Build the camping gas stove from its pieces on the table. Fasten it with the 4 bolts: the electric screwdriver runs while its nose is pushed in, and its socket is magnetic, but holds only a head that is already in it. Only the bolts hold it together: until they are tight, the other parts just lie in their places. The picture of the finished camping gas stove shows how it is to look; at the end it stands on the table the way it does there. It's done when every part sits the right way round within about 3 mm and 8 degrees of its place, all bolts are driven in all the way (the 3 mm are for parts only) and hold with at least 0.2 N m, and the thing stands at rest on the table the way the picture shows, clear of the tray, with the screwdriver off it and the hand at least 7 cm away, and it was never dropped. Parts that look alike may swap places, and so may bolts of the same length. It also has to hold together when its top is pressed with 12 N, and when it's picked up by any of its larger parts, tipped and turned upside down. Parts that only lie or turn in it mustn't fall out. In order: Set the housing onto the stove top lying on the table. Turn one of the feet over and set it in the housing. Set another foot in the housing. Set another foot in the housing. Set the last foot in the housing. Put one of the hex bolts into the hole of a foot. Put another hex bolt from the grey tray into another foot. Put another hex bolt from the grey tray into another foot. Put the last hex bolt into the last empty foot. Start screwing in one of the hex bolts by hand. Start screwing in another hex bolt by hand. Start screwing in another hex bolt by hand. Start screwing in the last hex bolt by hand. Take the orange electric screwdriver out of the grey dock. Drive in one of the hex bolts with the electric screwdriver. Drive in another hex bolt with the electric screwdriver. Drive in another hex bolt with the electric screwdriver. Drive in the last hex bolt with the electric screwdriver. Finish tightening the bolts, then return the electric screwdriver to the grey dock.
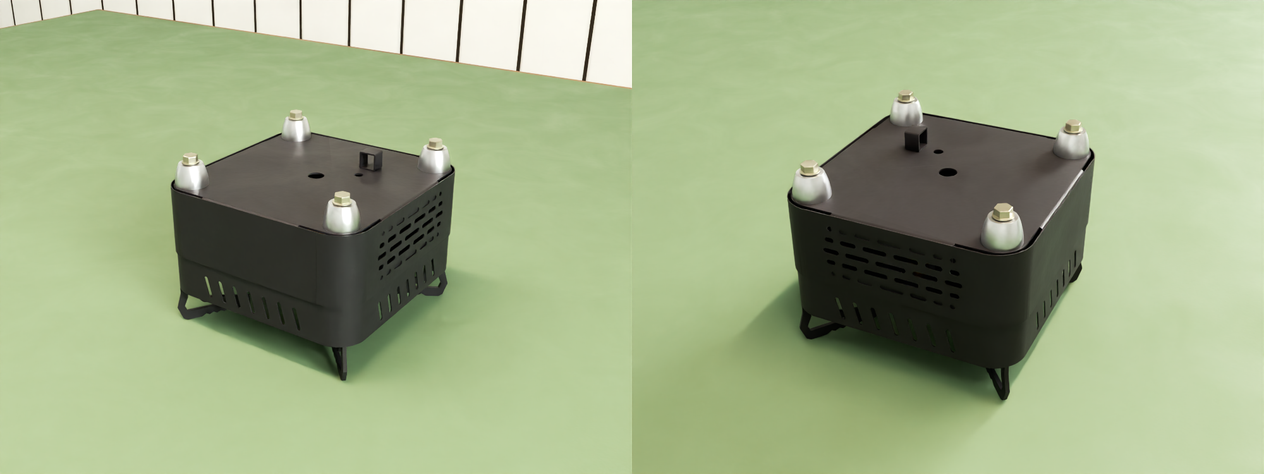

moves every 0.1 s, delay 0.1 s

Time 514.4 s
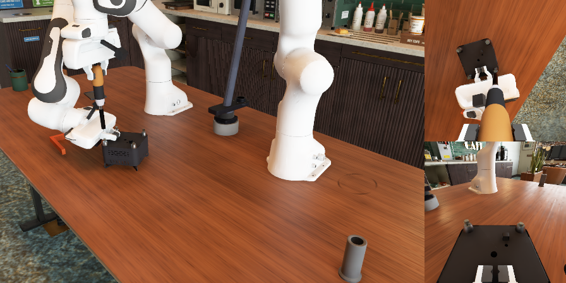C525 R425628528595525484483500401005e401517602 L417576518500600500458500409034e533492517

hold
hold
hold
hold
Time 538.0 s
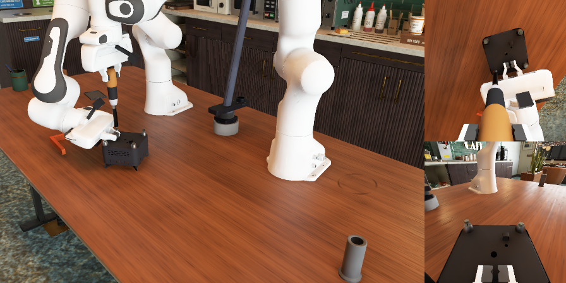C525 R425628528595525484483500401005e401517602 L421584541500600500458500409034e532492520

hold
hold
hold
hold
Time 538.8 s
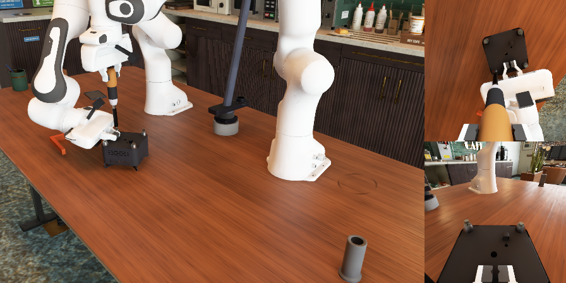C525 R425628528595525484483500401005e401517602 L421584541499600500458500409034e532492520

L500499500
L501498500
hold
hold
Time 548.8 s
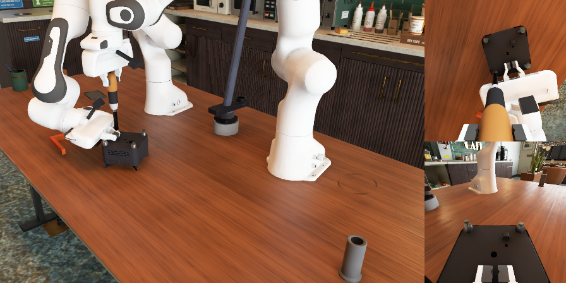C525 R425628528595525484483500401005e401517602 L421588542499600500459500409034e531493519

hold
hold
hold
hold
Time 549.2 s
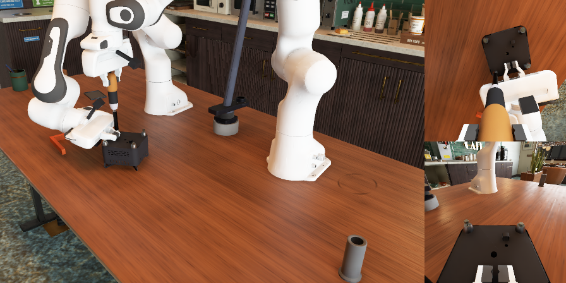C525 R425628528595525484483500401005e401517602 L421588542499600500459500409034e531493519

hold
hold
hold
hold
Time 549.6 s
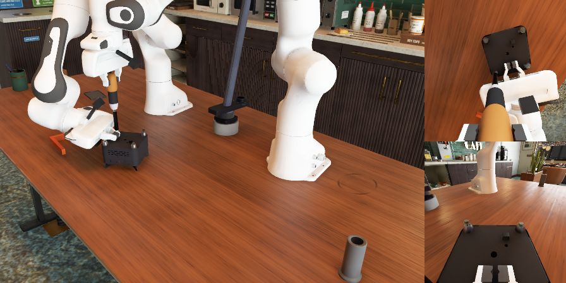C525 R425628528595525484483500401005e401517602 L421588542499600500459500409034e531493519

hold
hold
hold
hold
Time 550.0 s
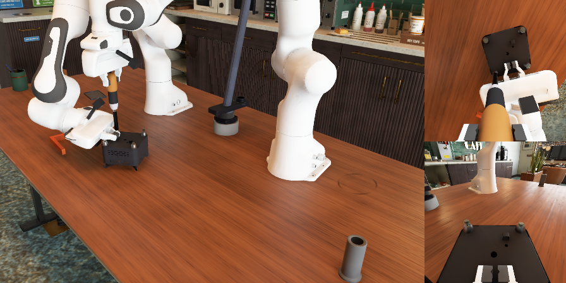C525 R425628528595525484483500401005e401517602 L421588542499600500459500409034e531493519

hold
hold
hold
hold
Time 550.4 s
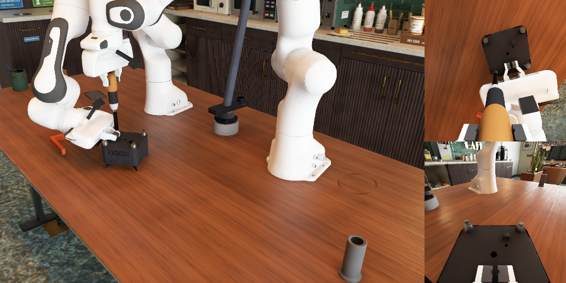C525 R425628528595525484483500401005e401517602 L421588542499600500459500409034e531493519

hold
hold
hold
hold
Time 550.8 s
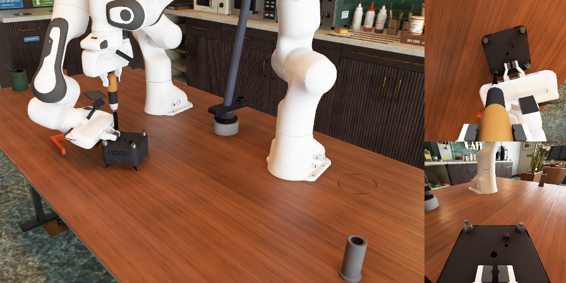C525 R425628528595525484483500401005e401517602 L421588542499600500459500409034e531493519

hold
hold
hold
hold
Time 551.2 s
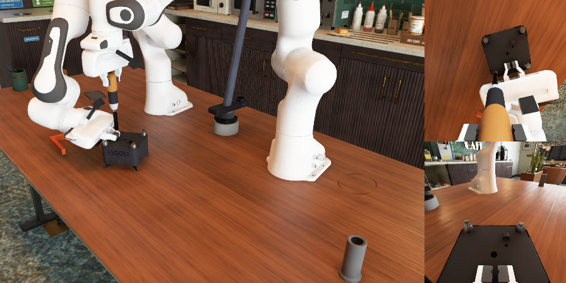C525 R425628528595525484483500401005e401517602 L421588542499600500459500409034e531493519

hold
hold
hold
hold
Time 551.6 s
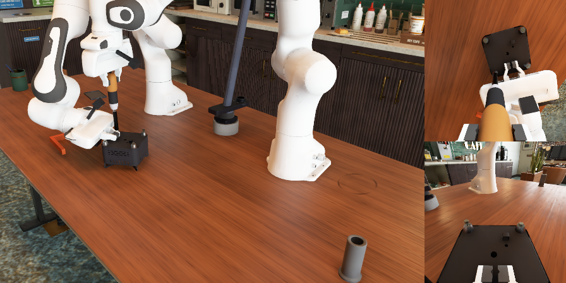C525 R425628528595525484483500401005e401517602 L421588542499600500459500409034e531493519

hold
hold
hold
L502506500
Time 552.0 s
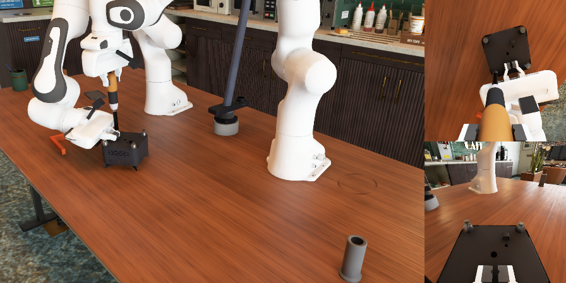C525 R425628528595525484483500401005e401517602 L421588542499600500459500409034e531493519

L502504499
L501498499
L501492500
L501484500
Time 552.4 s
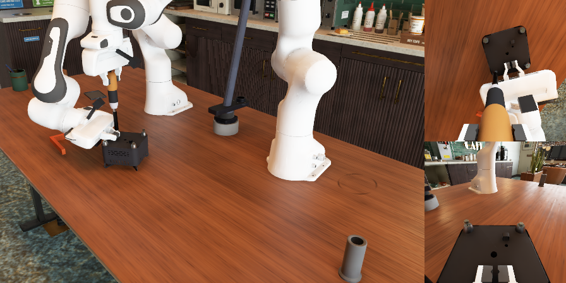C525 R425628528595525484483500401005e401517602 L421587542498600501459500409034e532493519

L501472500
L508470498
L522478496
L535487494
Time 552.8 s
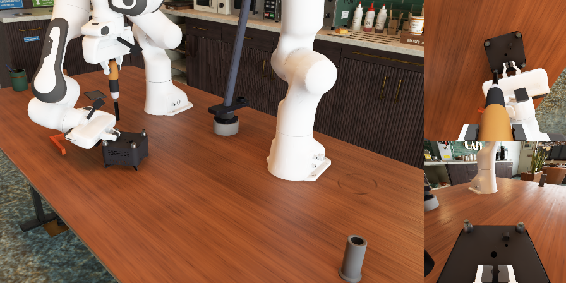C525 R425628528595525484483500401005e401517602 L424577541498600500458500409034e536491520

L543494492
L540498493
L529500495
L519501498500500499500
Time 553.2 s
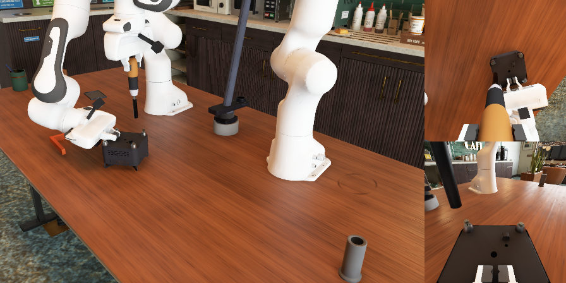C525 R425628528595525484483500401005e401517602 L441575538498600500458499409034e554487525

L511500498
L505499499
L502499499
hold
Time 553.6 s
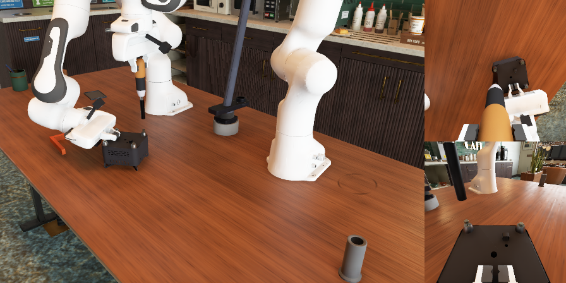C525 R425628528595525484483500401005e401517602 L445575538499600500458500409034e559486526

hold
hold
hold
hold
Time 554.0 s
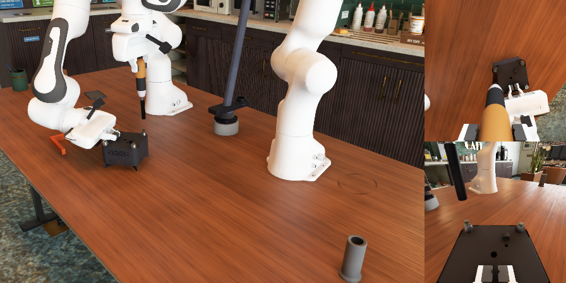C525 R425628528595525484483500401005e401517602 L445576538499600500458500409034e559486526

hold
hold
hold
hold
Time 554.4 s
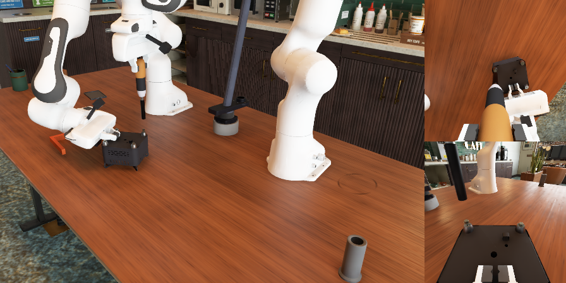C525 R425628528595525484483500401005e401517602 L445576538499600500458500409034e559486526

hold
hold
hold
hold
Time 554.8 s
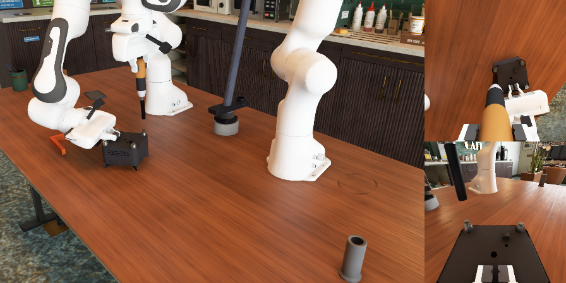C525 R425628528595525484483500401005e401517602 L445576538499600500458500409034e559486526

hold
hold
hold
hold
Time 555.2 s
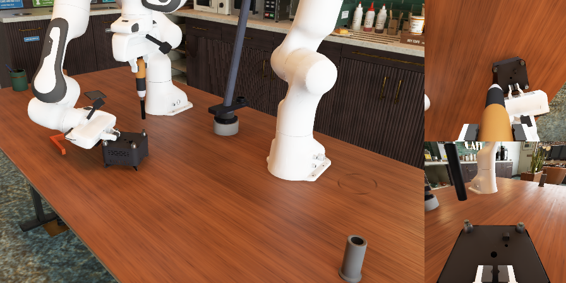C525 R425628528595525484483500401005e401517602 L445576538499600500458500409034e559486526

hold
hold
hold
hold
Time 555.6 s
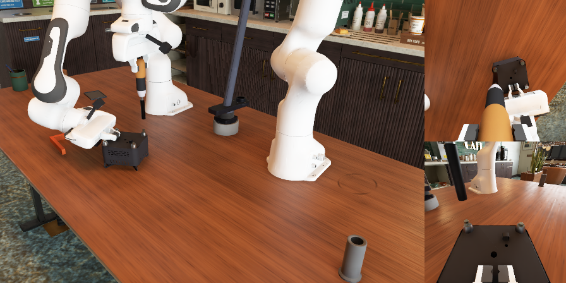C525 R425628528595525484483500401005e401517602 L445576538499600500458500409034e559486526

hold
hold
hold
hold
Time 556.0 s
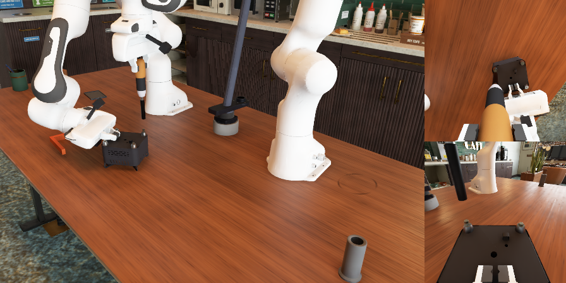C525 R425628528595525484483500401005e401517602 L445576538499600500458500409034e559486526

hold
hold
hold
hold
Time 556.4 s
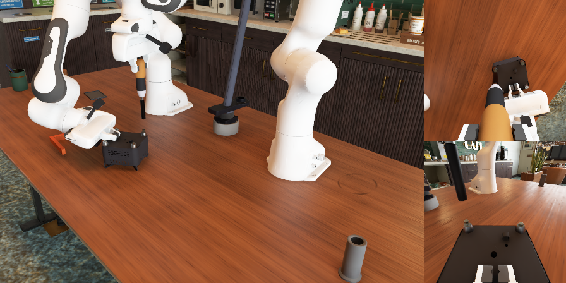C525 R425628528595525484483500401005e401517602 L445576538499600500458500409034e559486526

hold
hold
hold
hold
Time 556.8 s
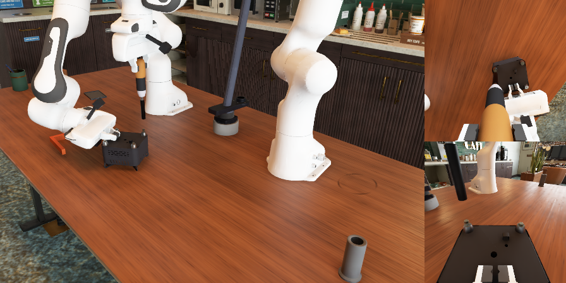C525 R425628528595525484483500401005e401517602 L445576538499600500458500409034e559486526

hold
hold
hold
hold
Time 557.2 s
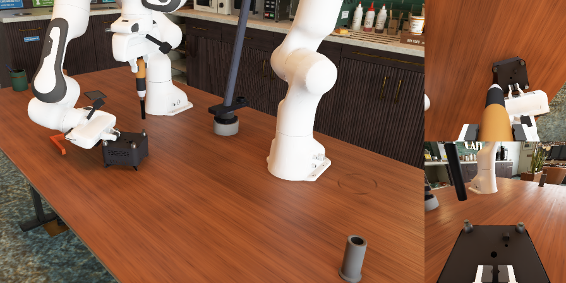C525 R425628528595525484483500401005e401517602 L445576538499600500458500409034e559486526

hold
hold
hold
hold
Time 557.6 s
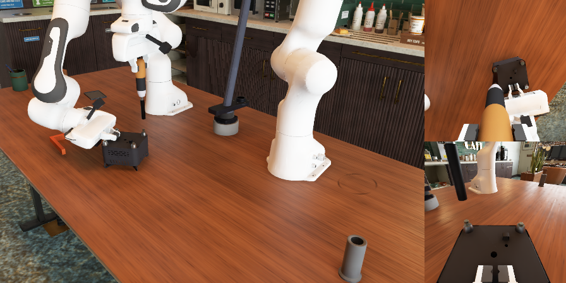C525 R425628528595525484483500401005e401517602 L445576538499600500458500409034e559486526

hold
L499500500
L499502500
L498506500
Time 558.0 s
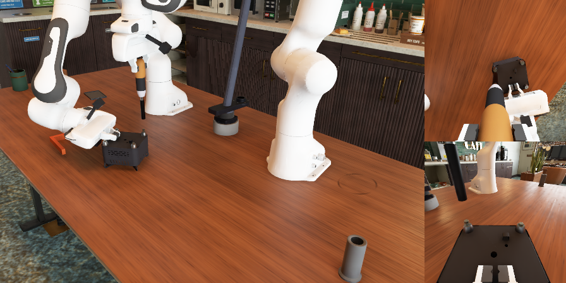C525 R425628528595525484483500401005e401517602 L445576538499600500458500409034e559486526

L498510500
L499513501
L499511501
L499509501
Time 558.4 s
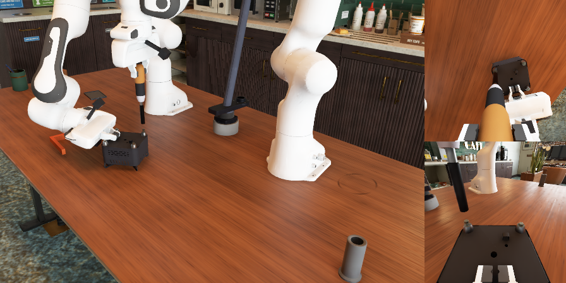C525 R425628528595525484483500401005e401517602 L444581538499600500458500409034e556487526

L499506501
L500505500
L500503500
L500502500
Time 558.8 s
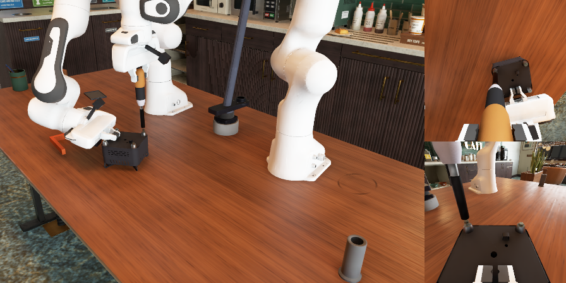C525 R425628528595525484483500401005e401517602 L444584538499600500458500409034e555487525

L500501500
L501501500
hold
hold
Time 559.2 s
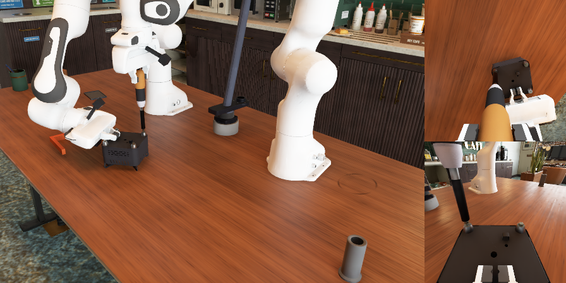C525 R425628528595525484483500401005e401517602 L444584538499600500458500409034e555487525

hold
hold
hold
hold
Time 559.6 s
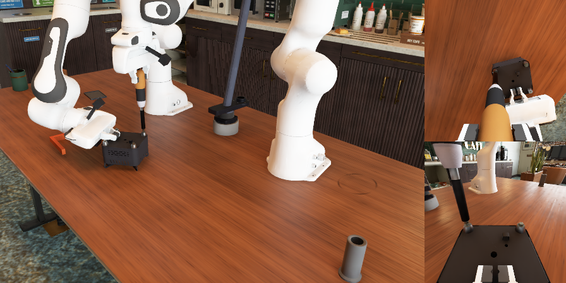C525 R425628528595525484483500401005e401517602 L444584538499600500458500409034e555487525

hold
hold
hold
hold
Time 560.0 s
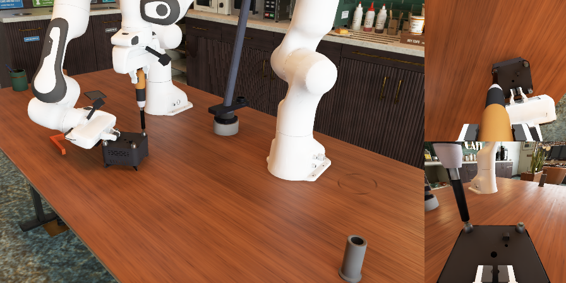C525 R425628528595525484483500401005e401517602 L444584538499600500458500409034e555487525

L499499499
hold
hold
L500499500
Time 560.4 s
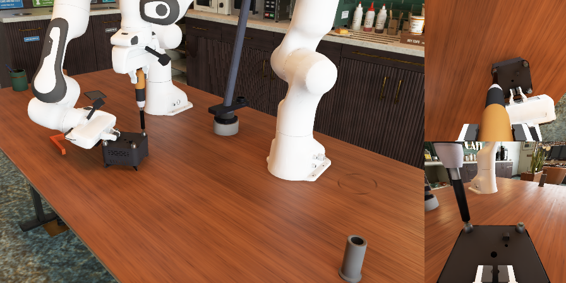C525 R425628528595525484483500401005e401517602 L444584538499600500458500409034e554487525

hold
hold
hold
hold
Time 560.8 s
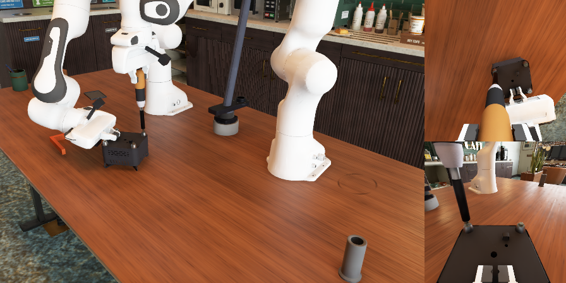C525 R425628528595525484483500401005e401517602 L444584538499600500458500409034e554487525

hold
hold
hold
hold
